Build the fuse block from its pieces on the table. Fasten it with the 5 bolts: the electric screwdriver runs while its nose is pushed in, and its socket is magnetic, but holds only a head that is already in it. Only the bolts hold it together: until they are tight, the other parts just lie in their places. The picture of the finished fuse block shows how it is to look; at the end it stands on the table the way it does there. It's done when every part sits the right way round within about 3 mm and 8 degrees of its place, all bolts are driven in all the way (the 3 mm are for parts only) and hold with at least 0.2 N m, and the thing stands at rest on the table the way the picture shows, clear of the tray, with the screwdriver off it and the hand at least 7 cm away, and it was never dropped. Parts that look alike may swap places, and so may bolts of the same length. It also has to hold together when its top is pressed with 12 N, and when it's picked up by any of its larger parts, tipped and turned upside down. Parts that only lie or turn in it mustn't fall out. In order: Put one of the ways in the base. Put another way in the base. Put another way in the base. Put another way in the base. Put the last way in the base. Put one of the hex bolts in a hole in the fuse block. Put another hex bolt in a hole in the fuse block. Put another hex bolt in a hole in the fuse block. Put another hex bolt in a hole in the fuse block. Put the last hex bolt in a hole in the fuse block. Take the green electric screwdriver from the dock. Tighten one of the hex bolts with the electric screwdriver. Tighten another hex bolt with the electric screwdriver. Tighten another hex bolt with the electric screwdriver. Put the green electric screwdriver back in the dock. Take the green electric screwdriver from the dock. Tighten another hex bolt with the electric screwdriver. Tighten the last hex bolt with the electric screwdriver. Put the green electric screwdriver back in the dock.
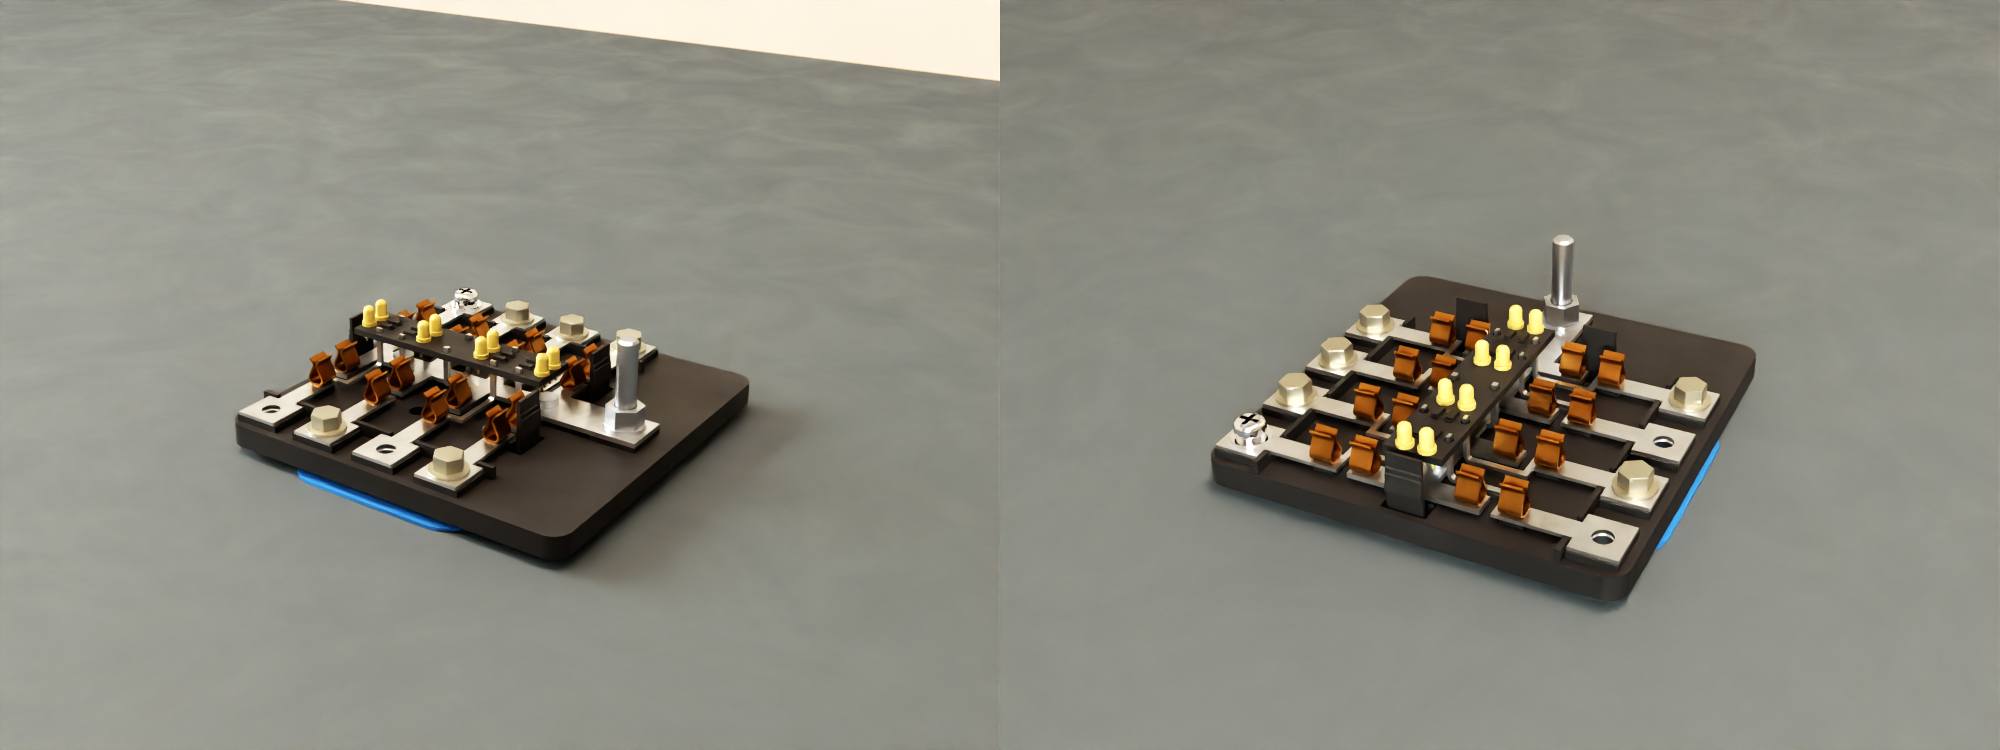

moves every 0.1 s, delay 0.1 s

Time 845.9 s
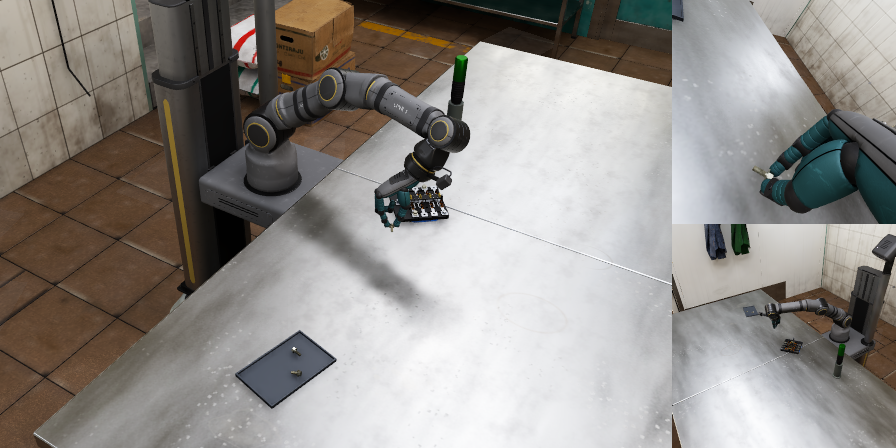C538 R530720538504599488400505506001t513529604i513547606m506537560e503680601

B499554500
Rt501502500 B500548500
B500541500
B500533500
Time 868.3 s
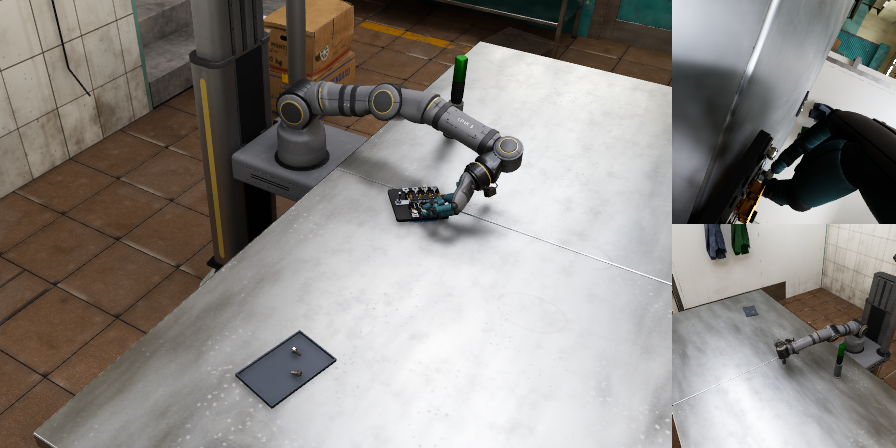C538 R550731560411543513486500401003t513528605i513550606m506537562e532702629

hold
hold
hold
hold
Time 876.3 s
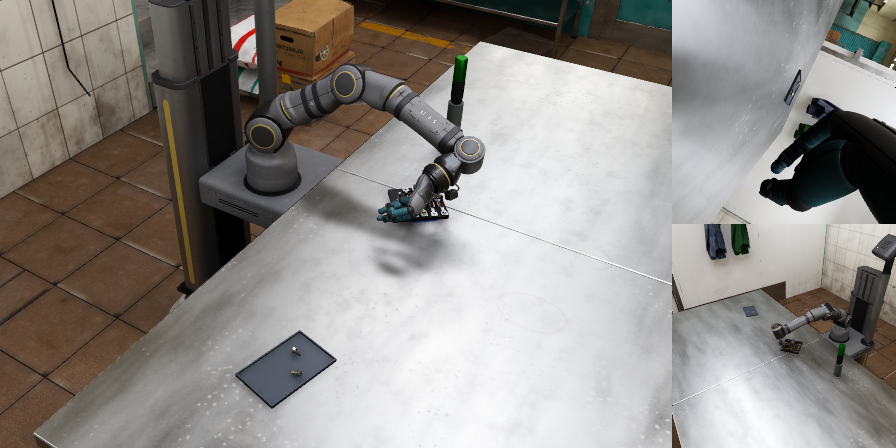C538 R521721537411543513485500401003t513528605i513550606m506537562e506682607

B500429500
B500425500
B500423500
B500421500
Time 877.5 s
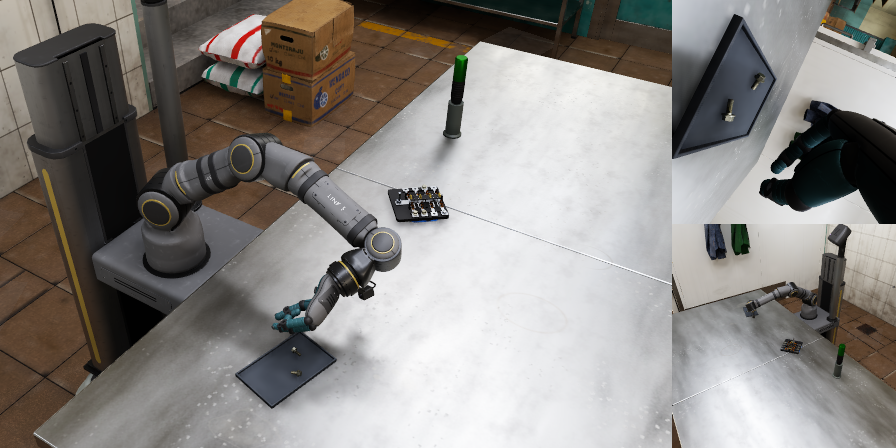C538 R475721461411543513485500401003t513528605i513550606m506537562e462682535

B500435500
B500439499
B500444499
B500449500
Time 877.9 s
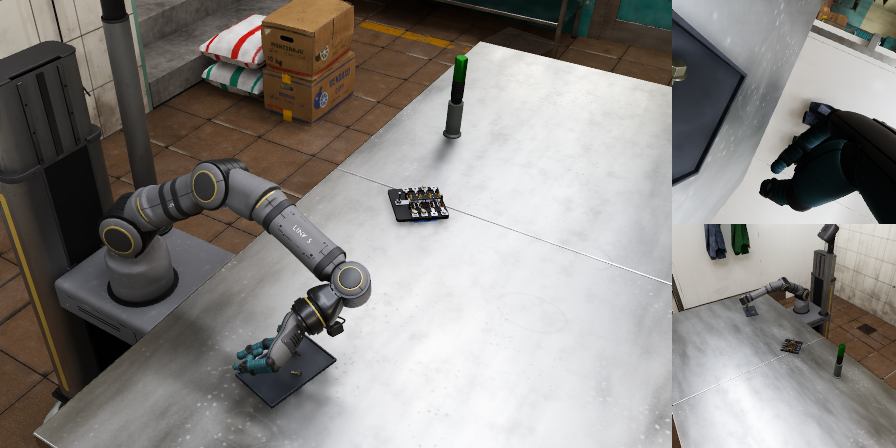C538 R462721439411543513485500401003t513528605i513550606m506537562e449682512

B500455500
B500462500
B500468500
R500499501 B500475500
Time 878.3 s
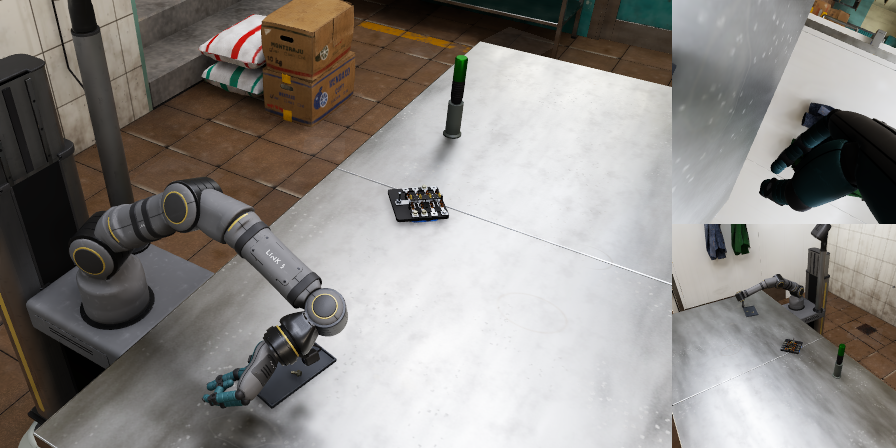C538 R452721424411543513485500401003t513528605i513550606m506537562e439682496

B500481500
B500489500
hold
hold
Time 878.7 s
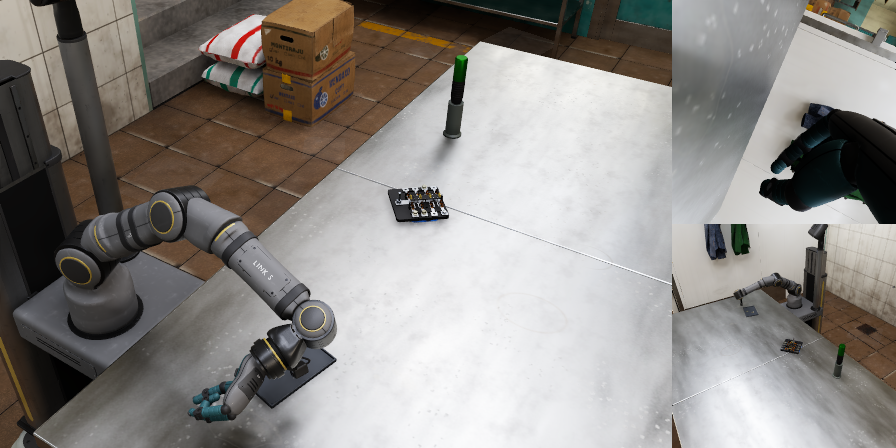C538 R449721419411543513485500401003t513528605i513550606m506537562e435682489

hold
hold
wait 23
R500498500
R500492500
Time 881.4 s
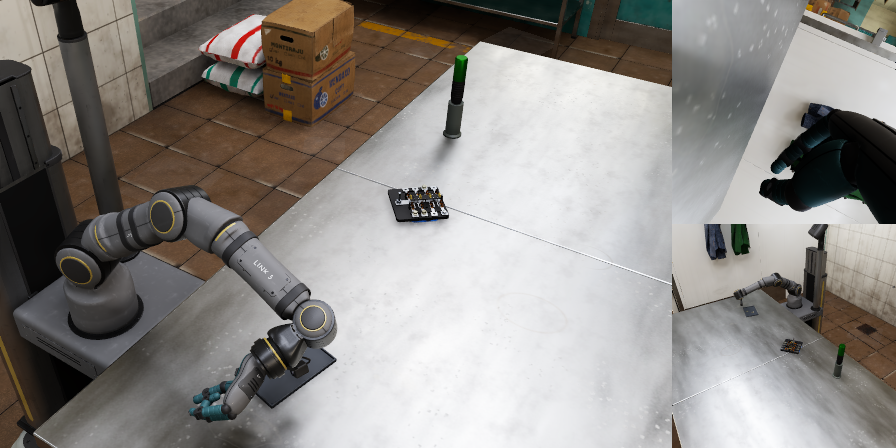C538 R449720419411543513485500401003t513528605i513550606m506537562e435682489

R501486501500498497500t500497500i499503500
R505483504500494492500t500495500i499505500
R509484508501489485500
R515488513502483477500
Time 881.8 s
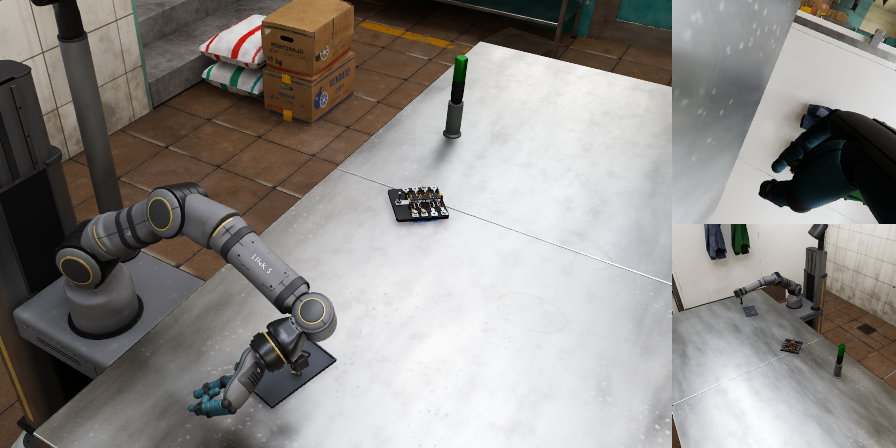C538 R450717419412545512487500401006t513526605i513552606m506537562e433680490

R518491516503479471500
R520494518504475467500
R520496518506473467500
R519497517509471469500
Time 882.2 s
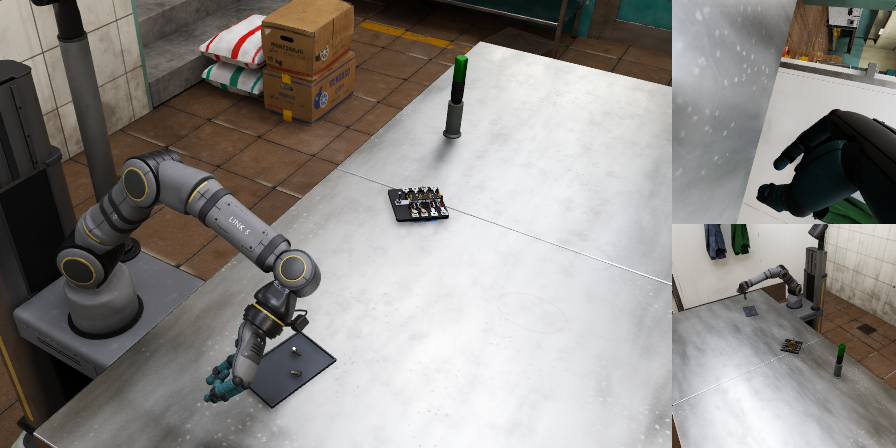C538 R456715424430572494513504401010t513524605i513555606m506537562e417664498

R518498516511470472500
R517498514513468474500
R516498513515467477500
R515498512516465479500
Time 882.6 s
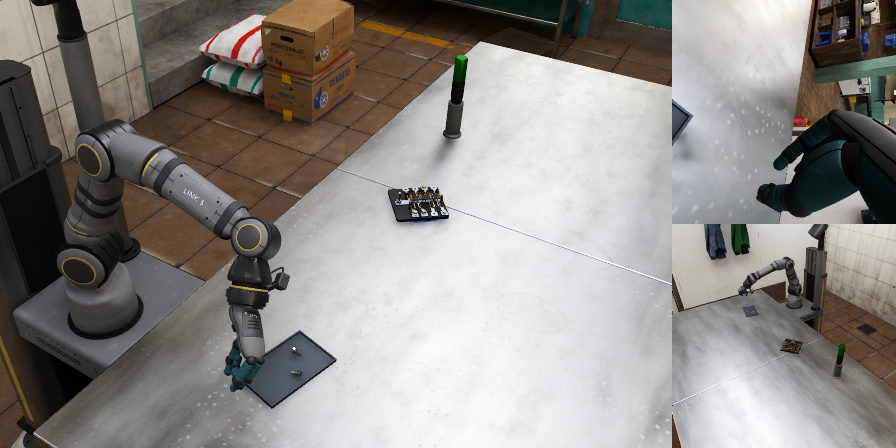C538 R463715429460590485547506412010t513523605i513555606m506537562e400657500

R515499511516464482500
R515499511515463484500
R516499510515462487500
R516499509514461490500
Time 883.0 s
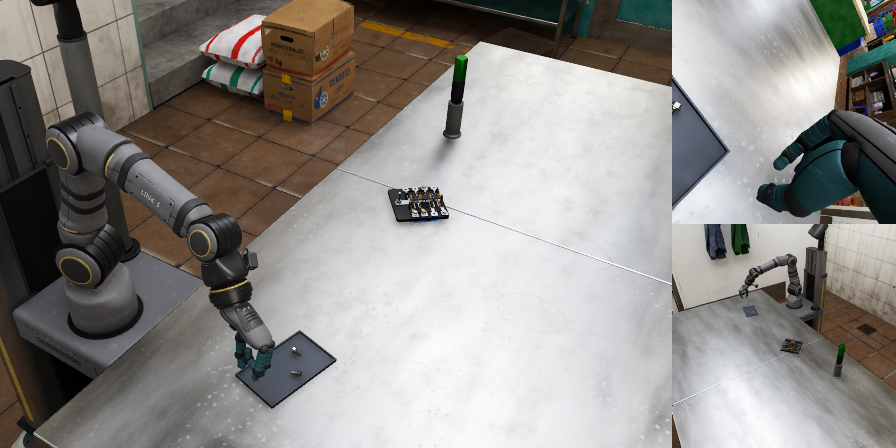C538 R469715433481598490576508435010t513523605i513555606m506537562e394655501

R517499508514460493500
R518500508513458495500
R518501509512457496500
R518503509511457497500
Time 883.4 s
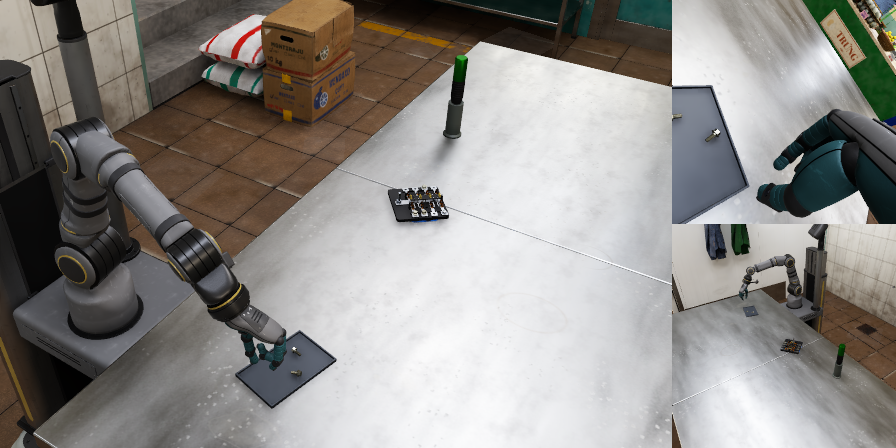C538 R474715437492600500596508474010t513523605i512555606m506537562e398656497

R517505510510456498500
R517507510508456499500
R516509510506456499500
R516511510504456499500
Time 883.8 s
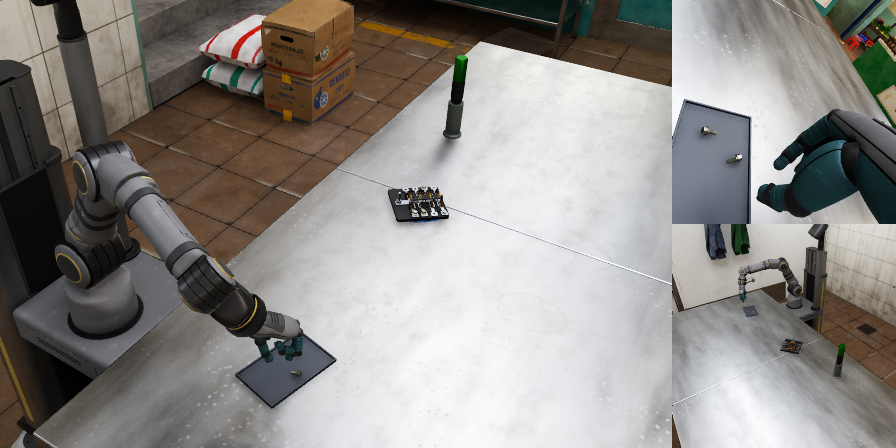C538 R480716441492599507597506524010t513523605i512555606m506537562e408662488

R516513510502457500500
R516514510501457500500
R515514510500458500500
R513514510501460500500
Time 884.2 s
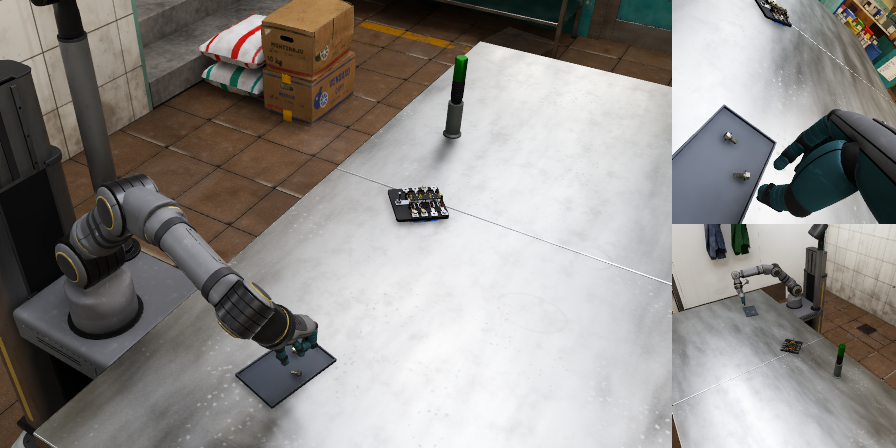C538 R485720444490599505574504567010t513523605i512555606m506537562e419672478

R511515509501466500500
R508517506501475500500
R505518504500484500500
R503516502500491500500
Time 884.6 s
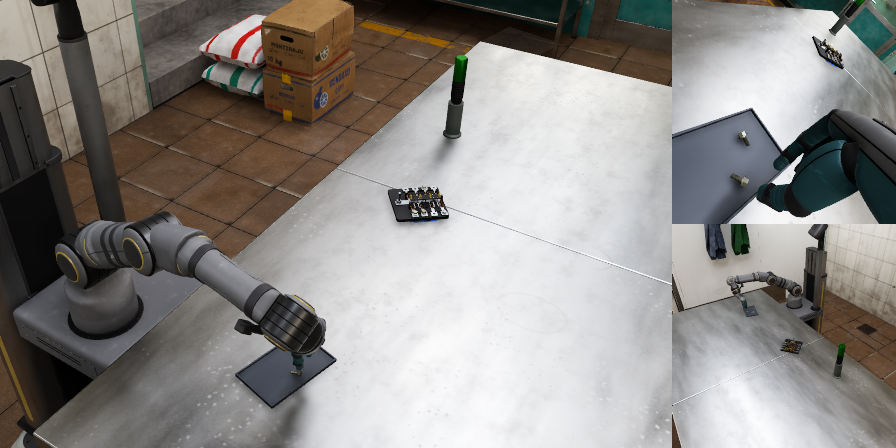C538 R489725448488599501539504592010t513523605i512555606m506537562e429688471

R501513501
R500508500
hold
hold
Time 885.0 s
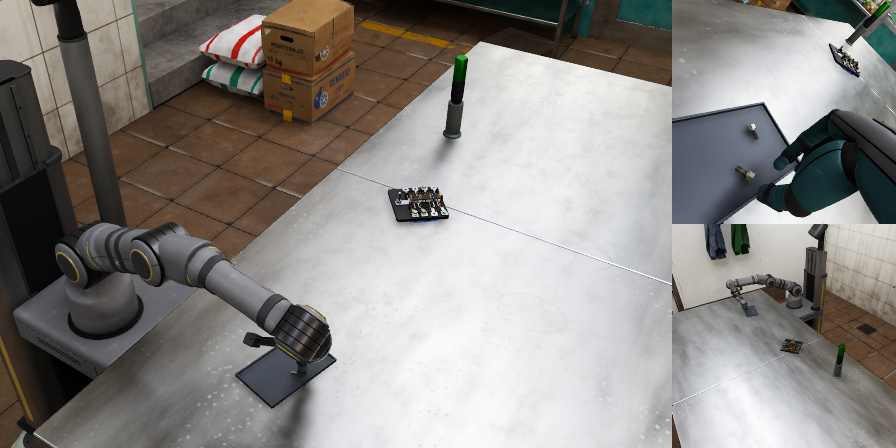C538 R490730448488599500534504594010t513523605i512555606m506537562e430689471

hold
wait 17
R499500500
R497501500
R495502500
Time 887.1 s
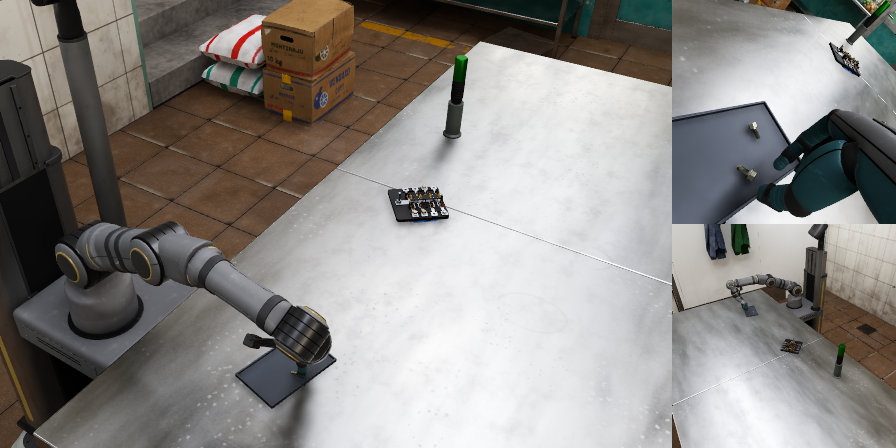C538 R490730448488599500534504594010t513523605i512555606m506537562e430689471

R493502499500501500500
R493502499
R493502499
R494502499
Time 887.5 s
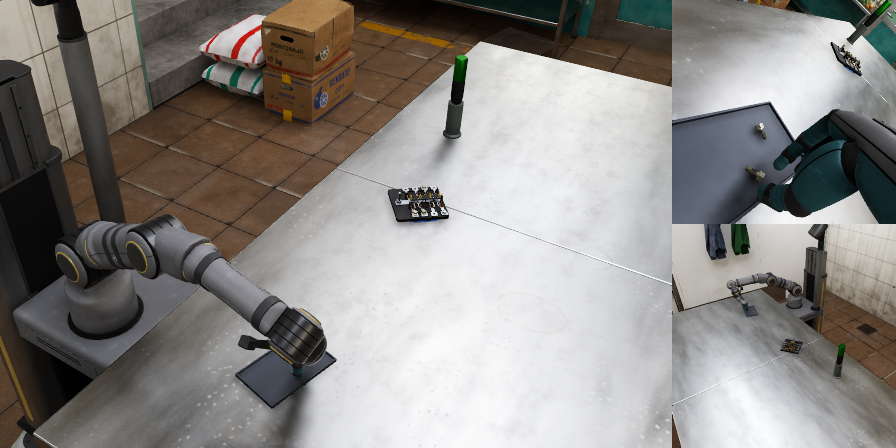C538 R488731448488599500535504594010t513523605i512555606m506537562e428686472

R496504499
R497505499
R499506500
R499505500
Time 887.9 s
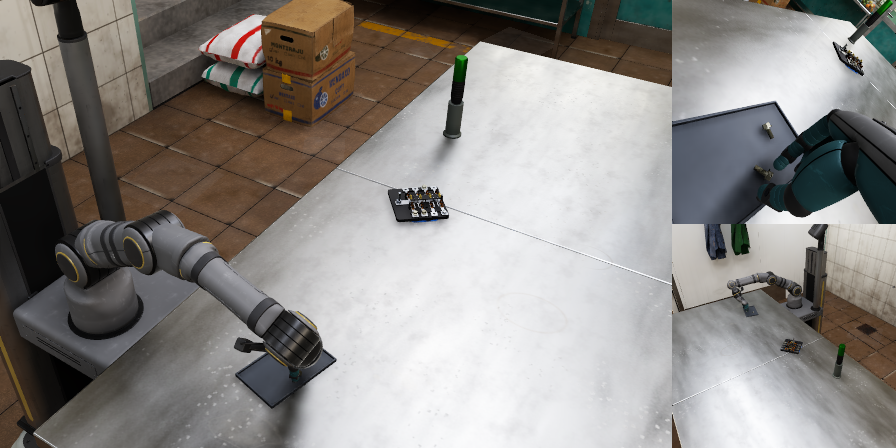C538 R486732448488599500535504594010t513523605i512555606m506537562e427684472

R499503499
hold
R499499497
R498498497
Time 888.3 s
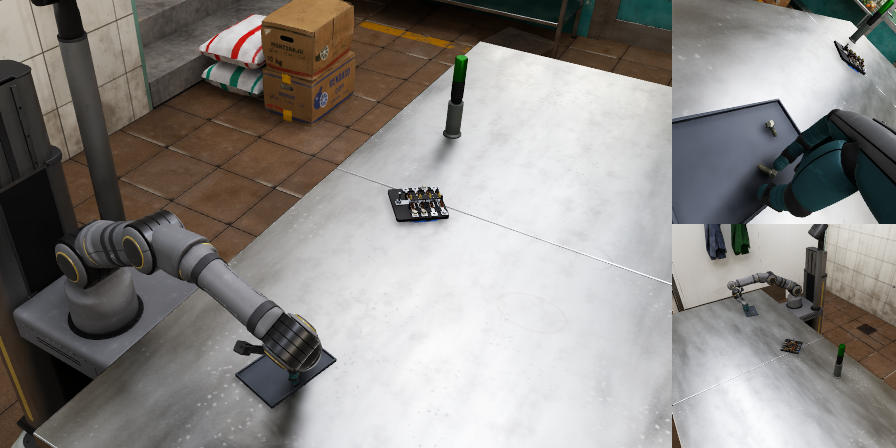C538 R486733447488599500535504594010t513523605i512555606m506537562e427684472

R498497497
R498497498500502500500
R500498500500505500500
R501500501500508500500
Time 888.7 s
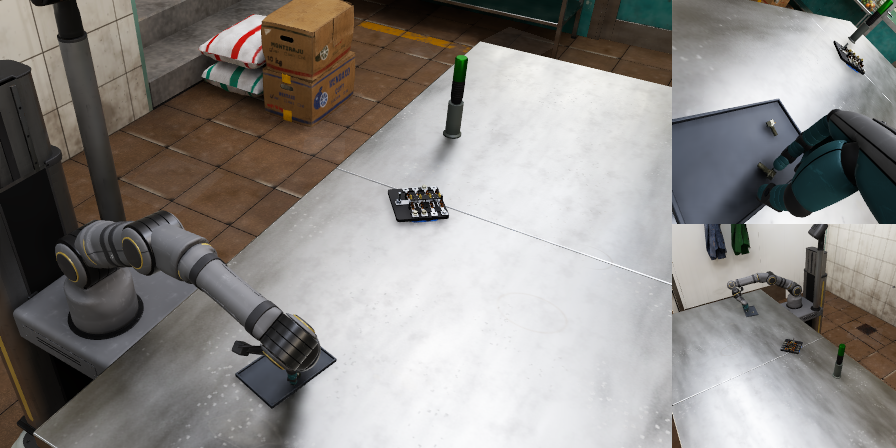C538 R486732447488599500536504593010t513523605i512555606m506537562e427684472

R502502503500509500500
R502502503500508500500
R502503502
R501503501
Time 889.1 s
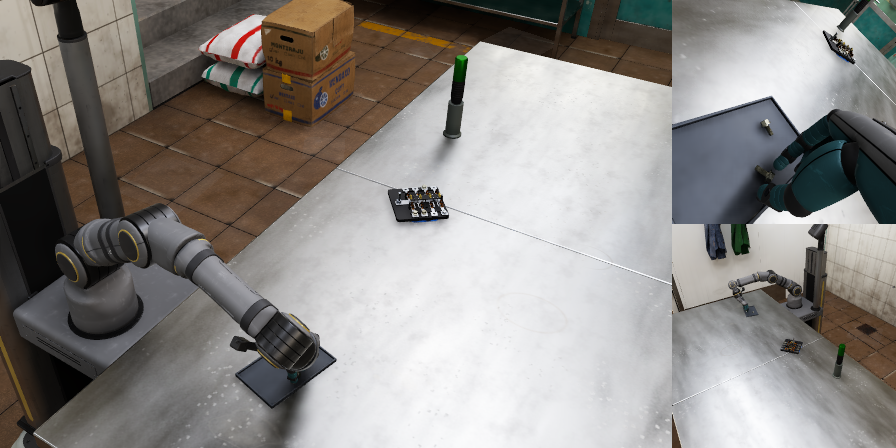C538 R486733448488599501545504589010t513523605i512555606m506537562e425681473

R500503500500501500500
R500502500
hold
R500500500i500500499
hold
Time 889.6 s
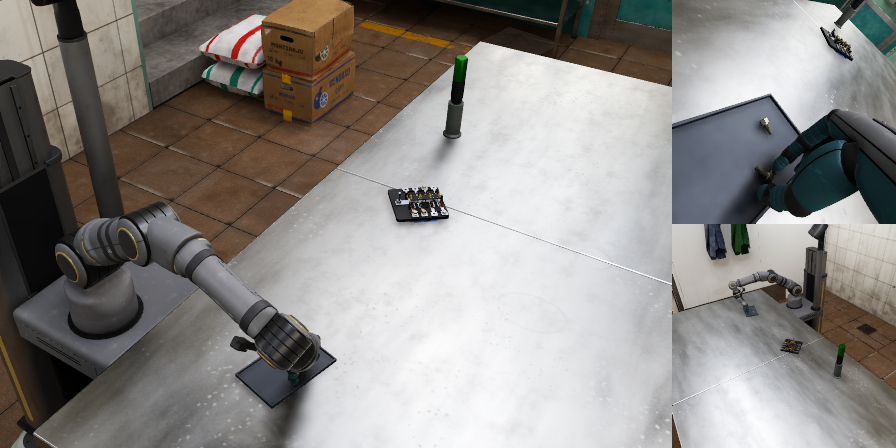C538 R487734448488599502546504589010t513523605i513555605m506537562e425681474

Ri500501499
Ri500501500
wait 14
Rt500505500i500497500
Rt500506500i500496500
Ri500496500
Rt500505500i501496500
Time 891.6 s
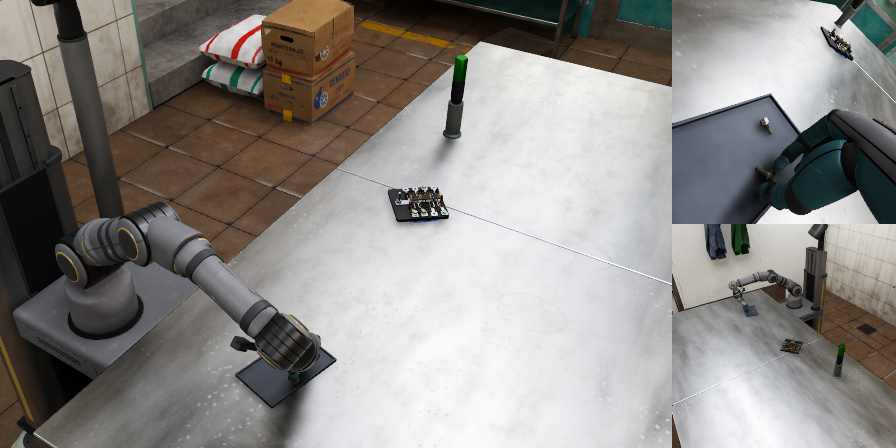C538 R487734448488599502546504589005t513527605i513553605m506537562e425681474

Rt500505500i501496500
Rt500505500i501496500
Rt500502500i500497500
Rt500502499i500499499m499500499
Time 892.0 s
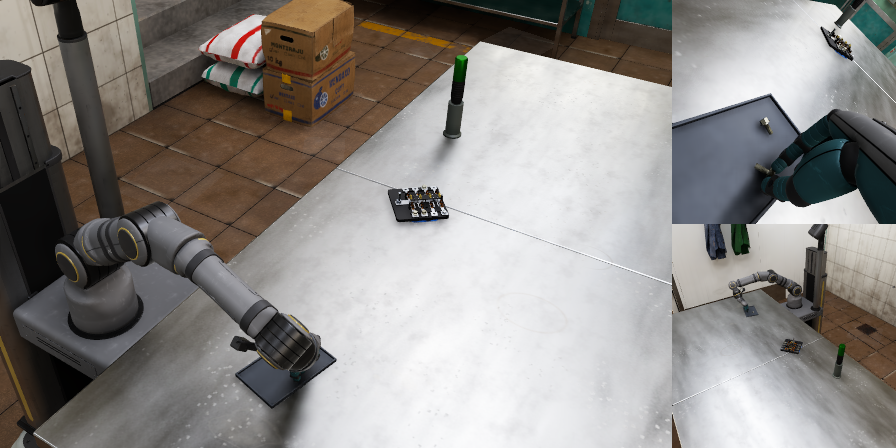C538 R487734448488599502546504589000t513531605i514550606m506537562e425681474

hold
Rm500500498
hold
hold
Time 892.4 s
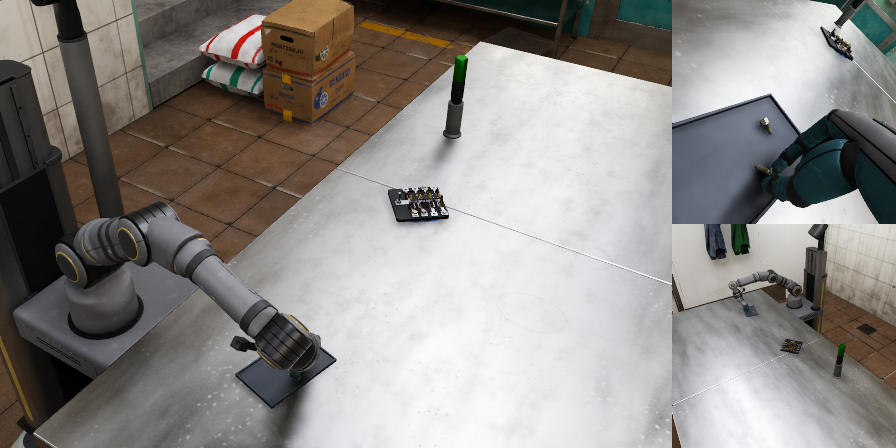C538 R487734448488599502546504589000t513531605i513550605m505537561e425681474

hold
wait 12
R500498500
R499496500
R499492500
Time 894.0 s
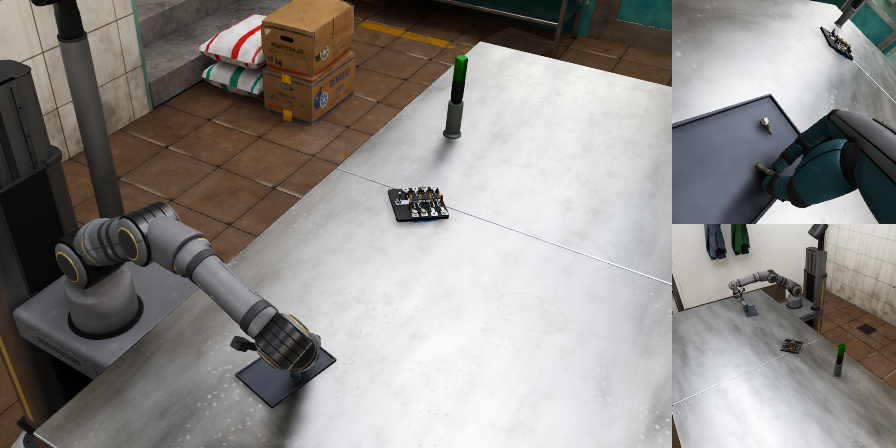C538 R487734448488599502546504589000t513531605i513550605m506537561e425681474

R499487499
R500481499
R500476499
R500474500
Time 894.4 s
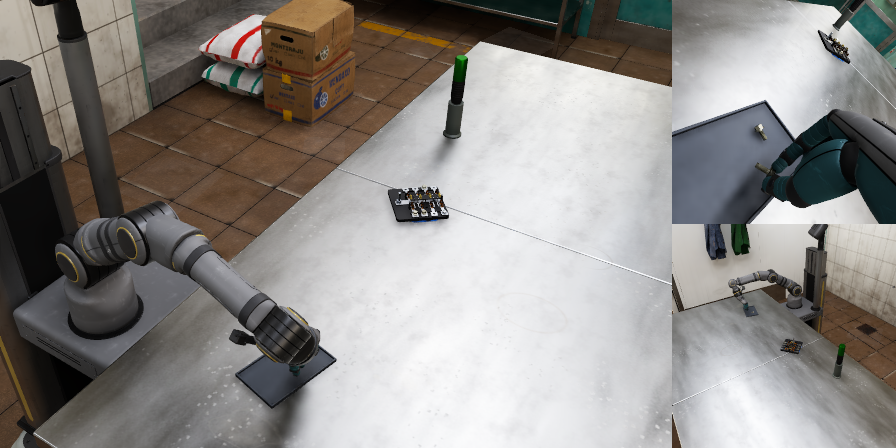C538 R487729448488599501546504589000t513531605i513550605m506537561e425681474

R500475500
R500479500
R500485500
R500491500
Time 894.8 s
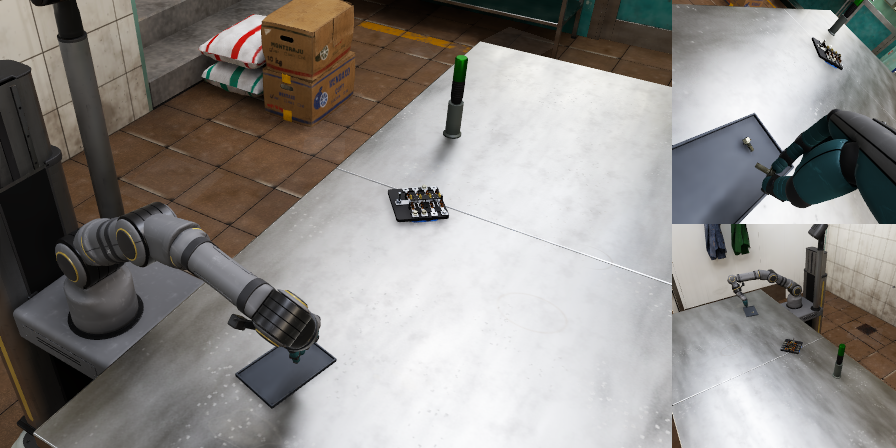C538 R487721448488599501546504589000t513531605i513550605m506537561e425681473

hold
hold
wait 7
Ri500499500
hold
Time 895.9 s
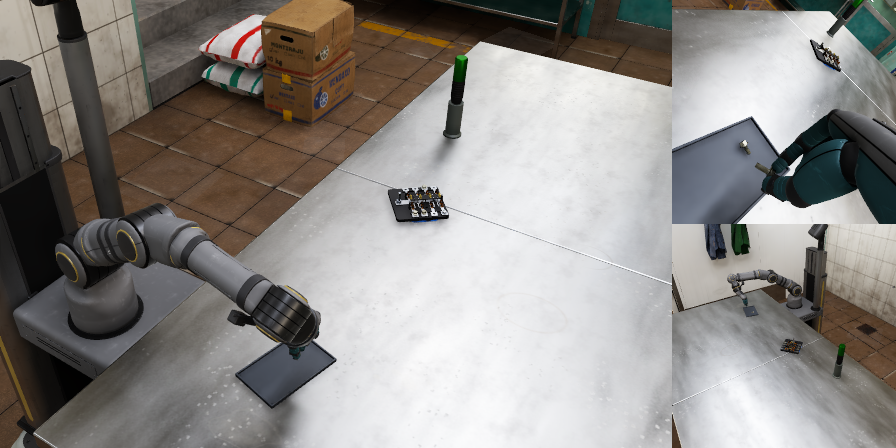C538 R487720448488599502546504589000t513531605i513550605m506537561e425681473

hold
hold
Rt501501500
B500502500
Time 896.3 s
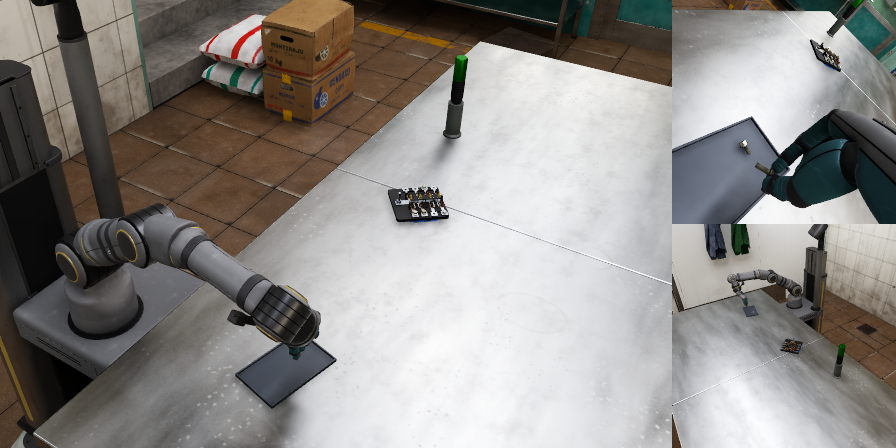C538 R487720448488599502546504589000t513531605i513550605m506537561e425681473

B500509500
B500518500
Rt500502499 B500528500
B500537500
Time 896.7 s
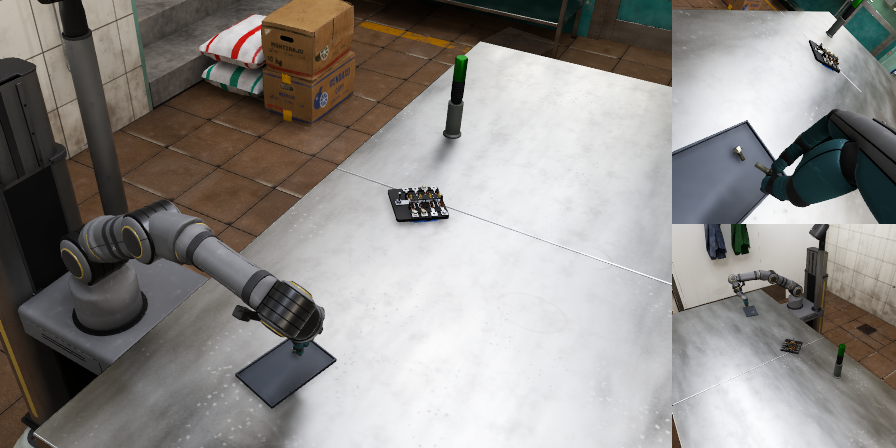C538 R490720453488599502546504589000t513531605i513550605m506537560e428681478

B500546500
Ri500498500 B501553501
B501560501
B500565500
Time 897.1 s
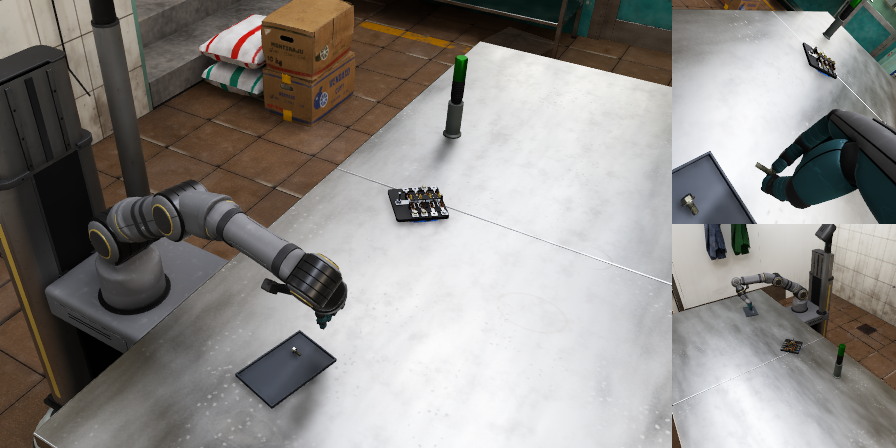C538 R499720468488599502546504589000t513531604i513550605m506537560e436681490

B500570500
B500573500
B501576501
B501577501
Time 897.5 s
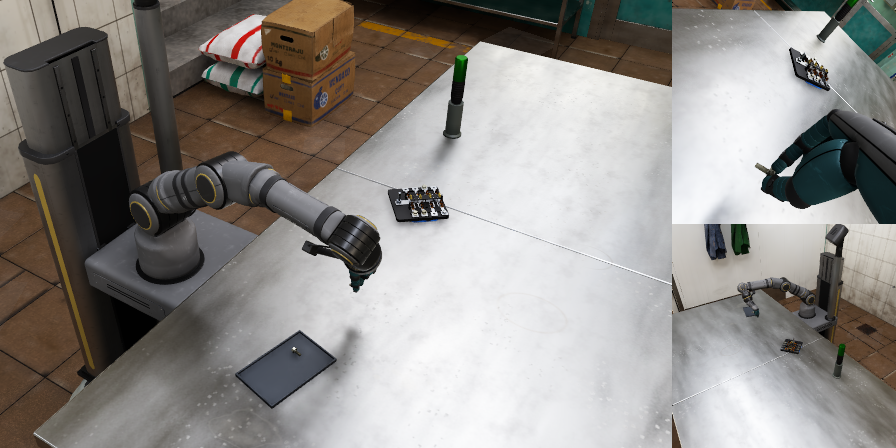C538 R514720492488599502546504589000t513531604i513550606m506537560e450681514

B500576501
Rt499501500 B500574500
B500571500
B501567500
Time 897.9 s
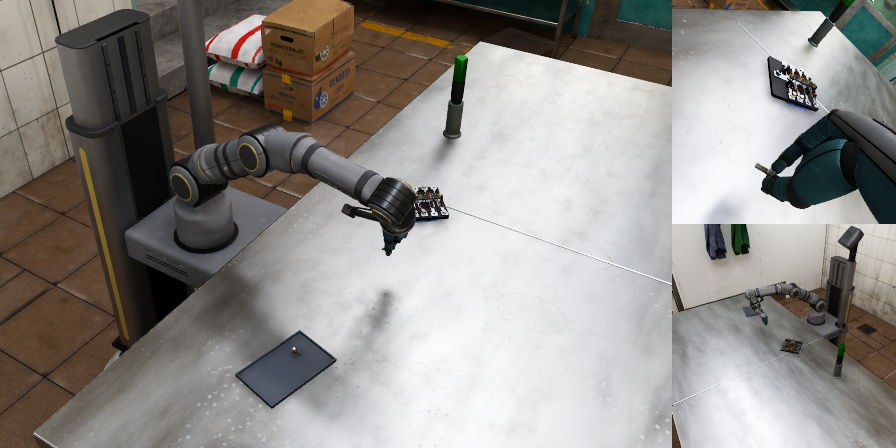C538 R531720521488599501545504589000t513531605i513550606m506537560e470681546

Rt500502499 B501562500
Ri500498499 B500556500
B500548501
B500540501
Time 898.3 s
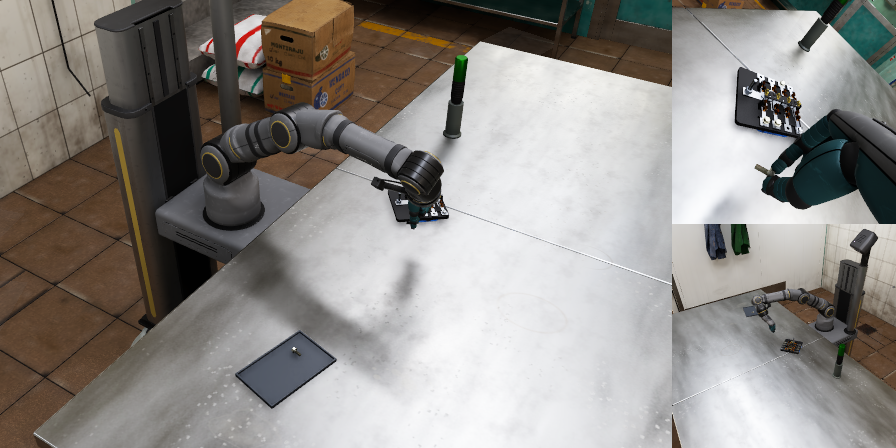C538 R543720540488599501545504589000t512531604i513549605m506537560e482681565

B501531500
B500522500
B500512500
hold
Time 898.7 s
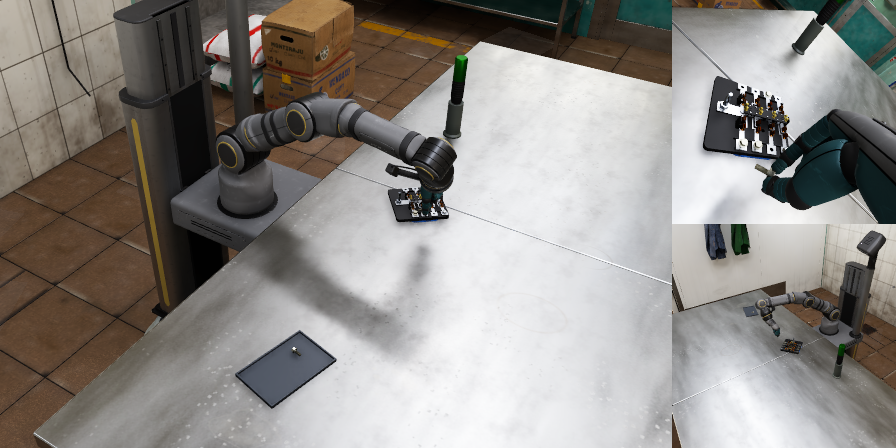C538 R549720549488599501545504589000t512531604i513549605m506537560e487681573

hold
hold
hold
hold
hold
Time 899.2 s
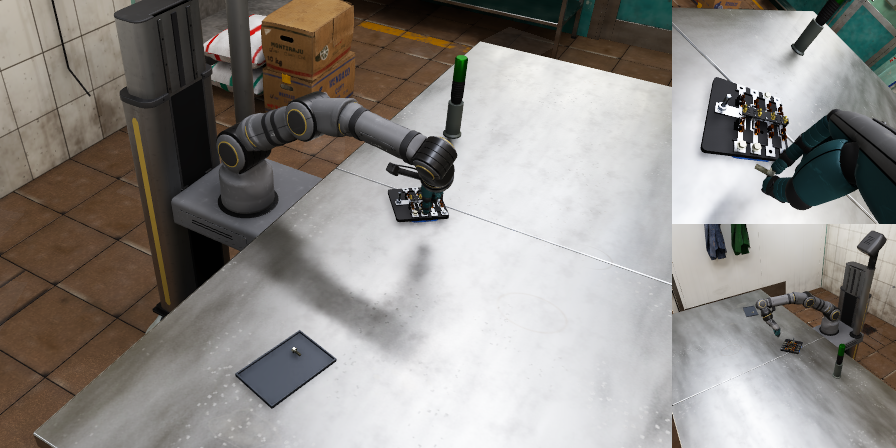C538 R549720549488599501545504589000t512531604i513549605m506537560e487681573

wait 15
Rt501503500
hold
hold
hold
